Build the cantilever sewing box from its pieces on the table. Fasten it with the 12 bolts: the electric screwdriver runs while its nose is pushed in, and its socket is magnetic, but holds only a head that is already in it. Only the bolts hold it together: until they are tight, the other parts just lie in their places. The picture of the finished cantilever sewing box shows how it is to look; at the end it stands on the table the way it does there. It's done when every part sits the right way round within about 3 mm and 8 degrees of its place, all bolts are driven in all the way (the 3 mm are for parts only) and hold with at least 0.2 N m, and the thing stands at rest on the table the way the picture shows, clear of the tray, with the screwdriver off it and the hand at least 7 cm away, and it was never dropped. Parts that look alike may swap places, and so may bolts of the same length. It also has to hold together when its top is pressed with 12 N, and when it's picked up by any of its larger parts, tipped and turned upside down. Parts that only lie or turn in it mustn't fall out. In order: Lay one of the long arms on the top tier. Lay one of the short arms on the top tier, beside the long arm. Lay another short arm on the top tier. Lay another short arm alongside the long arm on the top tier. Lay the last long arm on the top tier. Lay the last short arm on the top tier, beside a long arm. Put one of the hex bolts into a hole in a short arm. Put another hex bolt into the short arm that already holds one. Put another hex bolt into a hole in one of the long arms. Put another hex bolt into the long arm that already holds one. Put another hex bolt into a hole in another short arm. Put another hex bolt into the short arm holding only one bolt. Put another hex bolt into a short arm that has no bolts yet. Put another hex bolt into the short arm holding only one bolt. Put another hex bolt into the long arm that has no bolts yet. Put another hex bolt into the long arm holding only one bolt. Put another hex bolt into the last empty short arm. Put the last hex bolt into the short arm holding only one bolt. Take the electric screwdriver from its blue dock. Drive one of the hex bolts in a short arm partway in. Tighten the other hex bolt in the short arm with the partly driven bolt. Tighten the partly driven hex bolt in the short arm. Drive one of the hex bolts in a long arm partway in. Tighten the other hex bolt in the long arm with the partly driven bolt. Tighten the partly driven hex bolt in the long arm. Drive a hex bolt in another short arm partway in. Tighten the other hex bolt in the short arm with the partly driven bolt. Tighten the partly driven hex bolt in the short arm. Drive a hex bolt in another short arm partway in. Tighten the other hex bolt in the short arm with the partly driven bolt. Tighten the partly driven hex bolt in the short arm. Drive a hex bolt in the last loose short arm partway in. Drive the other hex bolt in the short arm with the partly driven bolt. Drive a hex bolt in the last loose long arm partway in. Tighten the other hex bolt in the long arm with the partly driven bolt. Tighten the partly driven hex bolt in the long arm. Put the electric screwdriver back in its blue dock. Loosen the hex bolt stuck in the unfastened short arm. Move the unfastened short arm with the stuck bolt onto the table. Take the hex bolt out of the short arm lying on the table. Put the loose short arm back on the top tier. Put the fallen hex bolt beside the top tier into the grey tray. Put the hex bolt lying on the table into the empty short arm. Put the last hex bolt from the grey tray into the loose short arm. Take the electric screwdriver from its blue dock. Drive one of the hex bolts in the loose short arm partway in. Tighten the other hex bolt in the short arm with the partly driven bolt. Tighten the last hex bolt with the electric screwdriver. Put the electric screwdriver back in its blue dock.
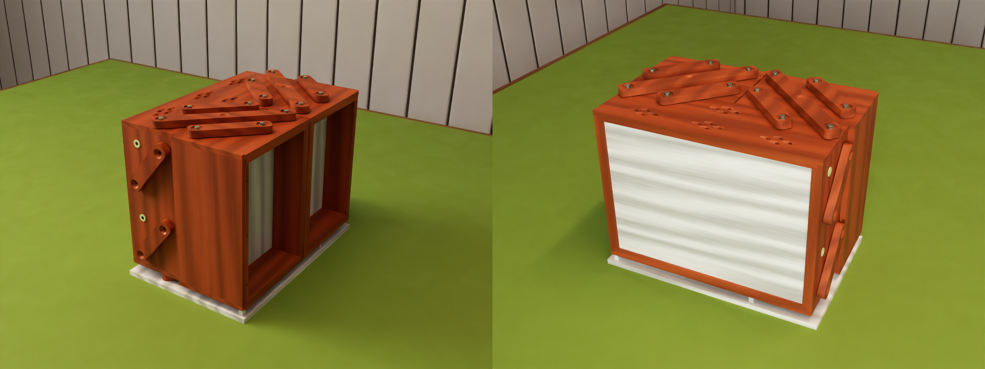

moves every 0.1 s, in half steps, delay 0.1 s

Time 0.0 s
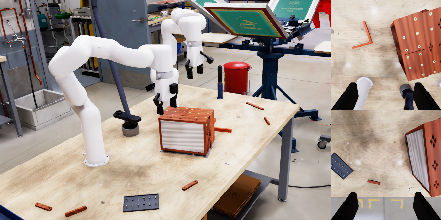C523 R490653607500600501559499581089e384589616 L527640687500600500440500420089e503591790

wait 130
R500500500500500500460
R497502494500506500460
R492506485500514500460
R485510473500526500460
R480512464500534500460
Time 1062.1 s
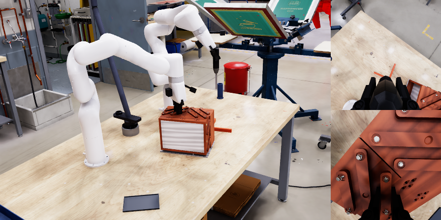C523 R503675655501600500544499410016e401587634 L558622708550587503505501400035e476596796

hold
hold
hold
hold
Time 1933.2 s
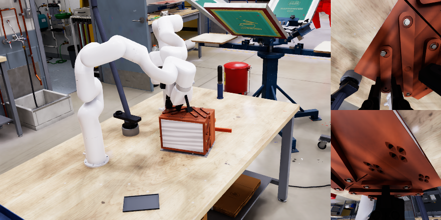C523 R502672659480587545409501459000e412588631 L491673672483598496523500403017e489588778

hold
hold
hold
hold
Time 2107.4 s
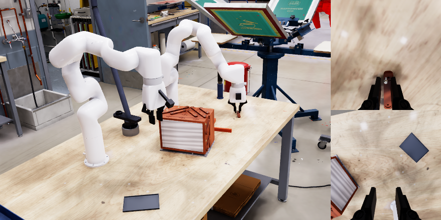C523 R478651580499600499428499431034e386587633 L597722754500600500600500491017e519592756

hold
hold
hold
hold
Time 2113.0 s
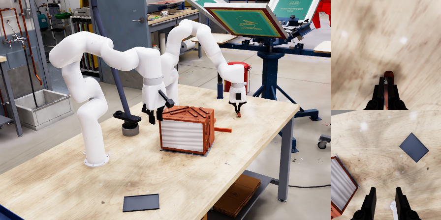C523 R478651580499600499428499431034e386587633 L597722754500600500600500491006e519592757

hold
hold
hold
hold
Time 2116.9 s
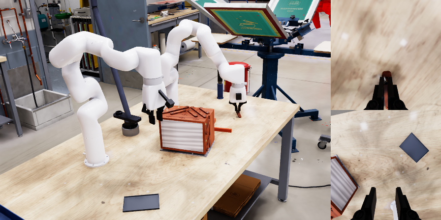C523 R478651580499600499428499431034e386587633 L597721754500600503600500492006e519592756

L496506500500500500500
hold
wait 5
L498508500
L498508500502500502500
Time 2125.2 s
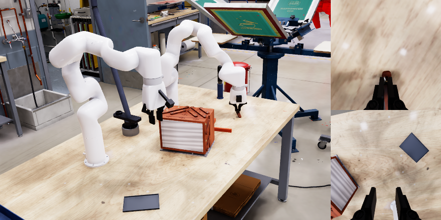C523 R478651580499600499428499431034e386587633 L597721753501598518600500491006e520592757

L496508500504500500500
L496508500504500502500
L498506500504500502500
L498506500504500502500
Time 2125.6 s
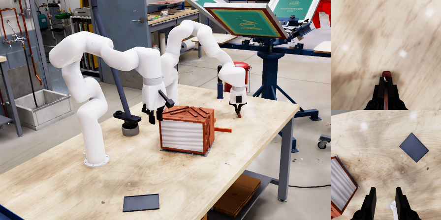C523 R478651580499600499428499431034e386587633 L597721753502598521600500491006e520592756

hold
L496508500504500502500
hold
L496506500504500500500
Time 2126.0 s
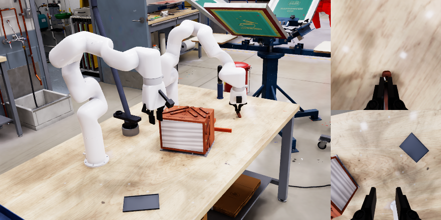C523 R478651580499600499428499431034e386587633 L597721753502597523600500491006e520592755

hold
hold
hold
hold
L498508500
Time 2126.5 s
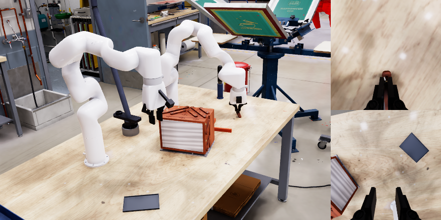C523 R478651580499600499428499431034e386587633 L597721753502597524600500491006e520592755

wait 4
L498506500
hold
hold
Le507502507
hold
hold
hold
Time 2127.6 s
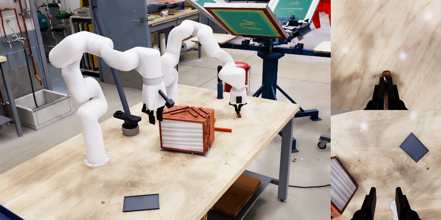C523 R478651580499600499428499431034e386587633 L597721753502597524600500491006e520592756

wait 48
L498502500
L498498500
L498496502
L498494500
L500494500
L500494500
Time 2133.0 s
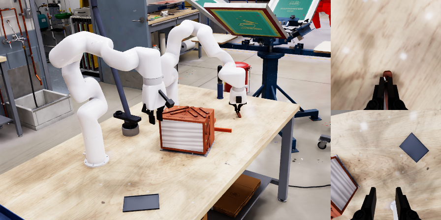C523 R478651580499600499428499431034e386587633 L597721753502597524600500491006e520592757

hold
hold
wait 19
L500498500
L500494500
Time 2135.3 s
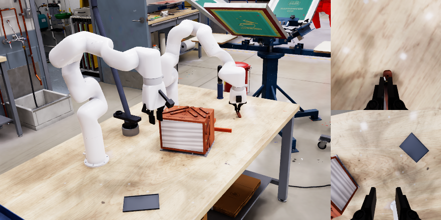C523 R478651580499600499428499431034e386587633 L597720753502597524600500491006e519592757

L500490500
L500492500
L500494500
L500494500
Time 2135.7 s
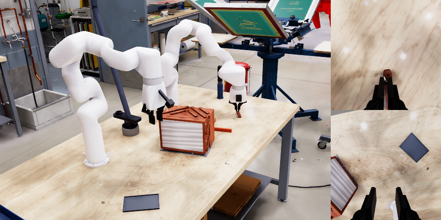C523 R478651580499600499428499431034e386587633 L597719753502597524600500491006e518591757

L502492500
L500494500
L500496500
hold
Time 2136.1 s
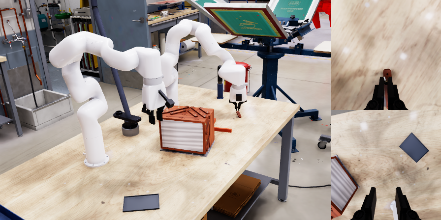C523 R478651580499600499428499431034e386587633 L597717753502597524600500491006e517591758

hold
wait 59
L500494500
L500488500
L500478498498500500500
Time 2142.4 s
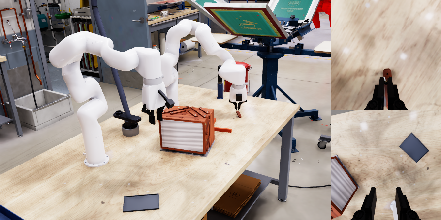C523 R478651580499600499428499431034e386587633 L597717753502597524600500491006e517591758

L500474498496500502500
L504472498486500503500
L506478497474500502500
L510482497466500503500
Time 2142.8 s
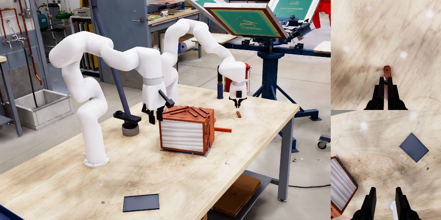C523 R478651580499600499428499431034e386587633 L597712753501598520600501491006e513589759

L508492495462500504500
L509494493460500504500
L508498495460500504500
L508500495460500504500
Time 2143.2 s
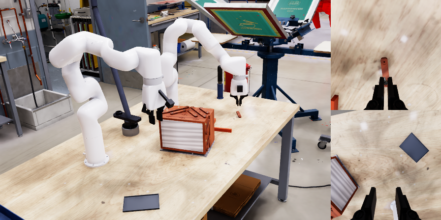C523 R478651580499600499428499431034e386587633 L599709752499600495600501491006e512589762

L510500495460500504500
L513498493460500504500
L515500492460502504500
L520498496458500504500
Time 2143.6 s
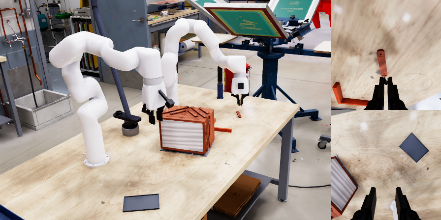C523 R478651580499600499428499431034e386587633 L601709751496595468600501490006e517590763

L520498494458500504500
L524496494458500504500
L525498492460502504500
L529500491460502504500
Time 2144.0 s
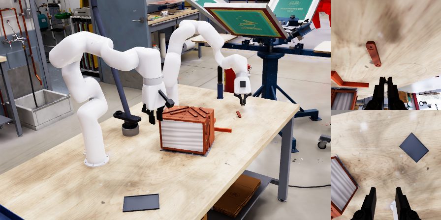C523 R478651580499600499428499431034e386587633 L605708749494581442599500490006e525594766

L529504489460502506500
L527518483460500506500
L522532476464500505500
L513540473474500502500
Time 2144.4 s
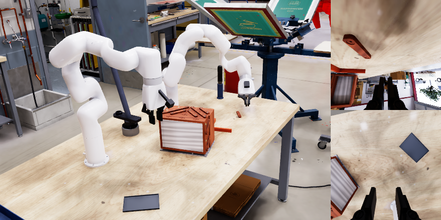C523 R478651580499600499428499431034e386587633 L611709747491563423599500488006e538602771

L506534477
L501522490
L500510496500500500500
hold
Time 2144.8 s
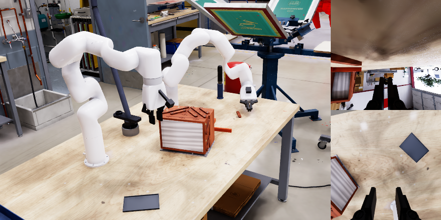C523 R478651580499600499428499431034e386587633 L613716743491553416599499489006e545608774

hold
hold
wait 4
L500502500
L500506500
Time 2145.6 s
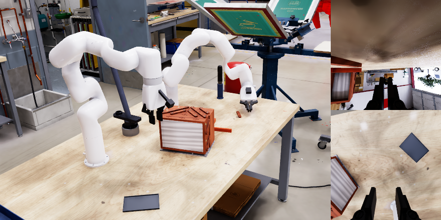C523 R478651580499600499428499431034e386587633 L613716743490553416599499488006e545609774

L500510500
L500512500
L500512500
L500512500
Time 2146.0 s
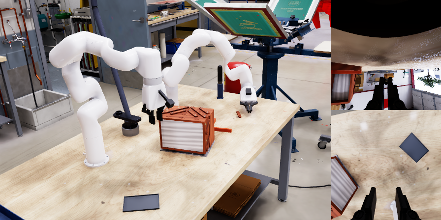C523 R478651580499600499428499431034e386587633 L613718743490553416599499488006e546610774

L500512500
L500512500
L500512500
L500510500
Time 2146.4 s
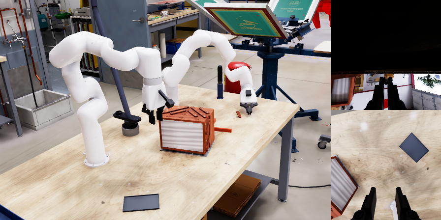C523 R478651580499600499428499431034e386587633 L613721743490553416599500488006e547611774

L500508500
L500508500
L500506500
L500504500
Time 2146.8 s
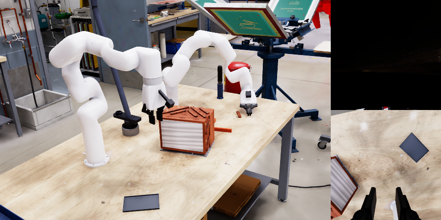C523 R478651580499600499428499431034e386587633 L613722743490553416599499488006e548612774

L500500500
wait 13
L500500500500500500508
hold
hold
hold
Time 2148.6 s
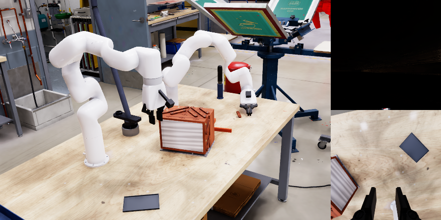C523 R478651580499600499428499431034e386587633 L613722743490553416599499488006e548612774

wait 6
L500500500500500500515
L500500500500500500507
hold
hold
hold
L500496500
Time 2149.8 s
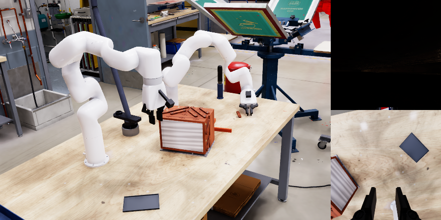C523 R478651580499600499428499431034e386587633 L613722743491553416599499488013e548612774

L500490500500500500513
L500486500
L500484500
L500482500
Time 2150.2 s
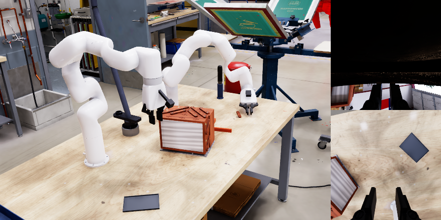C523 R478651580499600499428499431034e386587633 L613721743491553416599499488014e547611774

L500478500
L500484500
hold
hold
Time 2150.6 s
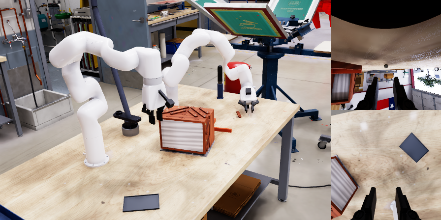C523 R478651580499600499428499431034e386587633 L613717743491553416599499489027e545609774

hold
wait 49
L498494500
L498486500
L500484500504500500500
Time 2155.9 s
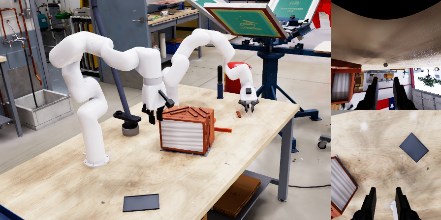C523 R478651580499600499428499431034e386587633 L613717743490553416599499488026e545609774

L502486502508500499500
L502490502518498498500
L505492506528496497504
L502494504534496497500
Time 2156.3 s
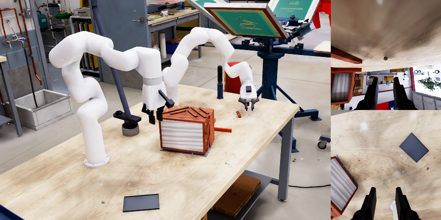C523 R478651580499600499428499431034e386587633 L613714743491558419599500489026e542606772

L503496506538496496500
L503498508540496496500
L504500504538496498500
L503500508538496498500
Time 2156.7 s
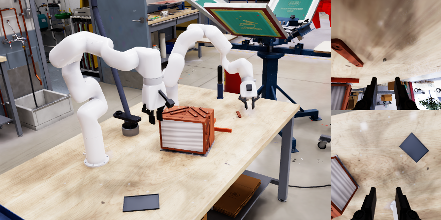C523 R478651580499600499428499431034e386587633 L614713744495577436600500492031e535599766

L505498508540496498500
L505498506540496498500
L503502506540496498500
L503502508538496498500
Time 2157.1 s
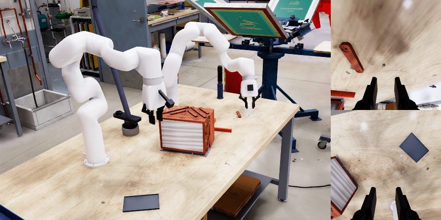C523 R478651580499600499428499431034e386587633 L615713746497591458600501495031e530596761

L502500504538496498500
L503500506538496498500
L503500506538496500500
L505500506530496501500
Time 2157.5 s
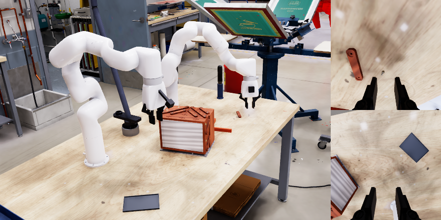C523 R478651580499600499428499431034e386587633 L615713747499599483600501499030e527595757

L502500504522498500500
hold
L500500498504500500500
hold
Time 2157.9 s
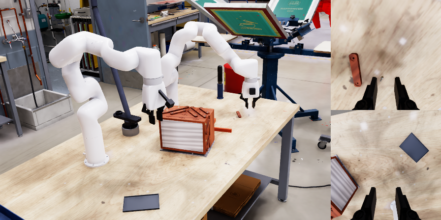C523 R478651580499600499428499431034e386587633 L615713748499600499600501500030e526595753

L500500500
hold
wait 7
L496500500
L480502500
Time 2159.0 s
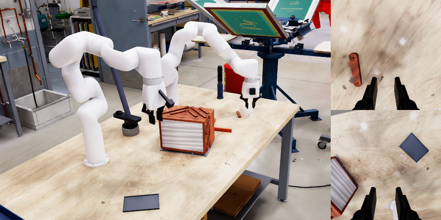C523 R478651580499600499428499431034e386587633 L615713748499600499600501501030e526595753

L458504498
L434512498
L424522499502502500500
L434536500
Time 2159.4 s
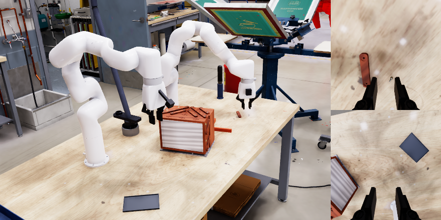C523 R478651580499600499428499431034e386587633 L608714748499600499600501501030e522593755

L460540498
L480538500
L492530499500500500470
L502514500
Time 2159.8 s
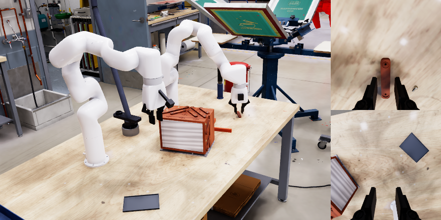C523 R478651580499600499428499431034e386587633 L598722748499600500600501500030e520592755

hold
hold
hold
hold
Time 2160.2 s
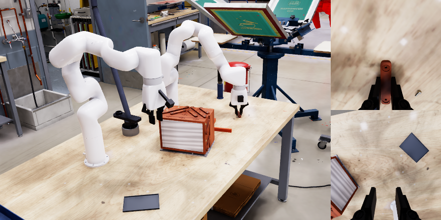C523 R478651580499600499428499431034e386587633 L598723748499600500600501500017e521593754

L500496500
L500484500
L500468500
L500462500
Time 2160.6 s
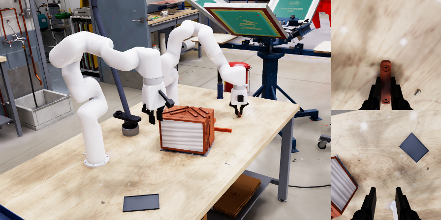C523 R478651580499600499428499431034e386587633 L598722748499600500600501500016e520592755

L500468500
L500482500
hold
hold
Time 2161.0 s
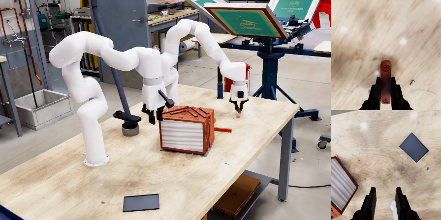C523 R478651580499600499428499431034e386587633 L598716748500600500600500500016e516590757

hold
Le501500508
hold
hold
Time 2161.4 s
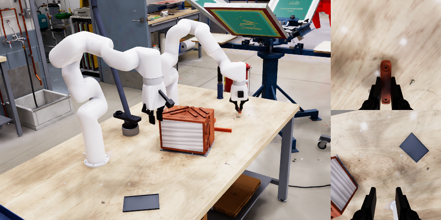C523 R478651580499600499428499431034e386587633 L598716748499600500600501500016e516590757

hold
hold
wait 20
L494494497500502500500
L479482488500506500500
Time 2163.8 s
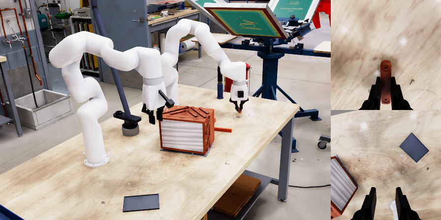C523 R478651580499600499428499431034e386587633 L598716748499600500600501500016e516590758

L459466476500512500500
L441452468500518500500
L430442461500522500500
L426438457500524502500
